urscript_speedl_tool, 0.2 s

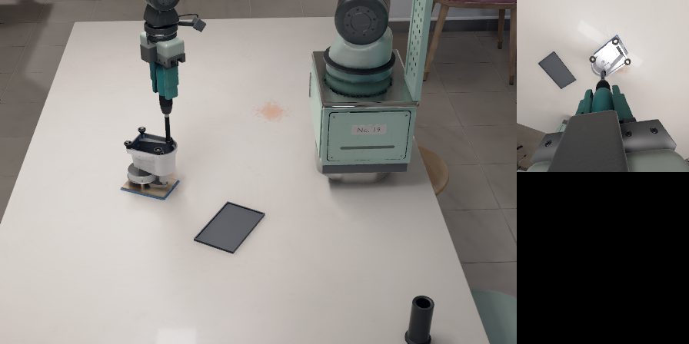R -208 837 1509, -1 100 -5, -67 3 74, 35. Camera 1091, 0 57 82, 100 1 0

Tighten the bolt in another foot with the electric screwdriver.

speedl(in_tool([0.000, 0.000, 0.000, 0.00, 0.00, 0.00]), a=5)
rq_move(255)
